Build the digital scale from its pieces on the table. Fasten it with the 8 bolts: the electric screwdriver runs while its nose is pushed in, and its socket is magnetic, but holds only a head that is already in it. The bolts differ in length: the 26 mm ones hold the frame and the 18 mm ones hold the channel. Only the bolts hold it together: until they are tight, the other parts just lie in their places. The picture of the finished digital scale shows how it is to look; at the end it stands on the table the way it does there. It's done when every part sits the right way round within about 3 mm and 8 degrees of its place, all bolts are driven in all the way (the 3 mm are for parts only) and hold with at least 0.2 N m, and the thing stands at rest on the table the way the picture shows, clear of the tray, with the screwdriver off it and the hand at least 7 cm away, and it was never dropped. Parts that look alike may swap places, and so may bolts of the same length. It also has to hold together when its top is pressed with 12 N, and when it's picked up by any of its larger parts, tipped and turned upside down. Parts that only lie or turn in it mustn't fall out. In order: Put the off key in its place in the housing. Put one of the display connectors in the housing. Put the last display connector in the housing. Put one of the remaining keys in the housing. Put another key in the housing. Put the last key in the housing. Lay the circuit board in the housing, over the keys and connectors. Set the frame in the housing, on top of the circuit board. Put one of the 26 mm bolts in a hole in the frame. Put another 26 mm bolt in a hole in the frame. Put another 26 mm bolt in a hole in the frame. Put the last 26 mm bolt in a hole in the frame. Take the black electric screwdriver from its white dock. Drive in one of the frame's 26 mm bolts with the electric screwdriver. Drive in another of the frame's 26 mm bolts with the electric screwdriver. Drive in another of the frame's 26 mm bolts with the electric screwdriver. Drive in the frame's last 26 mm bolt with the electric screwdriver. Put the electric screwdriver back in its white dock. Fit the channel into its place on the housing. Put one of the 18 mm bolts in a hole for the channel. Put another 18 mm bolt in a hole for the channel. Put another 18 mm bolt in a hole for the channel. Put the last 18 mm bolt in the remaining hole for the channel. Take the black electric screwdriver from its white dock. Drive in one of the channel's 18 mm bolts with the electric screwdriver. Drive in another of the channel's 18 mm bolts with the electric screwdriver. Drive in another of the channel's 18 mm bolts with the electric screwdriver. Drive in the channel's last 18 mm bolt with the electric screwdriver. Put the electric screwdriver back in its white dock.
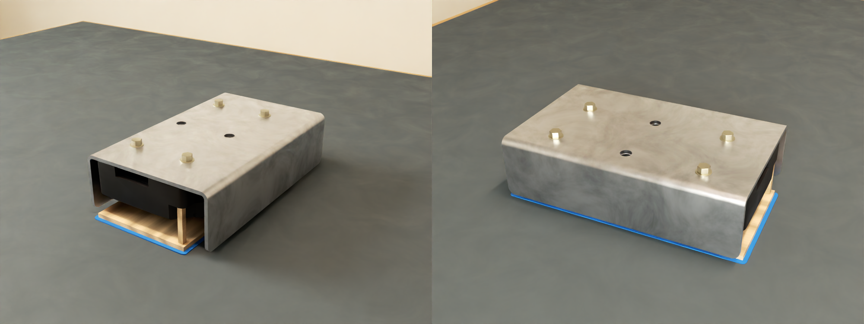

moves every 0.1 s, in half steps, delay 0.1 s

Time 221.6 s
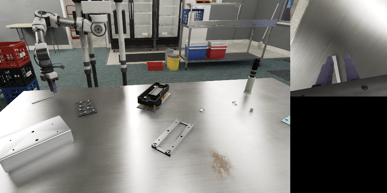C528 R355625492502600500577499436023e328526568

R494518501
hold
hold
hold
hold
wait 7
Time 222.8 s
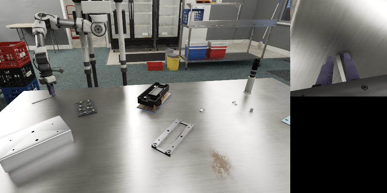C528 R353628492500600500575500434023e328527568

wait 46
R500504500
R497510499501500502500
R497514499
R498512501
R498508501
R498506501500500500476
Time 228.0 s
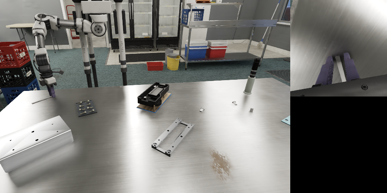C528 R353631492500600500575500434023e328529567

hold
R500502500
hold
hold
hold
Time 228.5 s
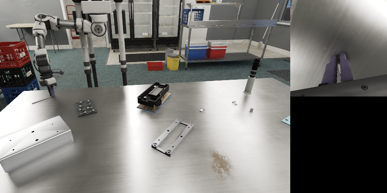C528 R353631492500600500575500434008e328529567

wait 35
R500496500500498500500
R507476501501496497500
R520454499503494494500e504474503
R543434496508486485500
R562424493510480477500
R571418490510476472500e505488488
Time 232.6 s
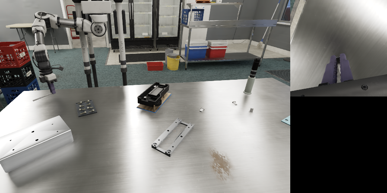C528 R359621492507600504580497440008e329525567

R575418488509476470500
R583426486508474469500
R590440487508474469500e507516465
R598456485508474467500
R606468483507476465500e512536449
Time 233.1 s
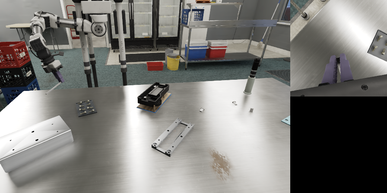C528 R380602488530594516588478458008e331526560

R609480484504476464500
R608486482502476465500
R606490483502478465500e520556447
R608492482501480463500
R609496484499480464500e527558448
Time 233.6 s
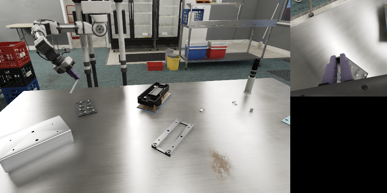C528 R408597484553580527584452476008e335540546

R609496484498482465500
R609496484497484463500e537562449
R611496483497484463500
R609504484495486464500
R609508484494486463500e554572456
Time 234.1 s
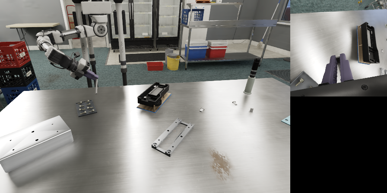C528 R436596480571560536567427490008e346557532

R609506484494488463500
R610508486494488463500
R610514486494490463500e569572464
R606520483491492462500
R603526482491494462500
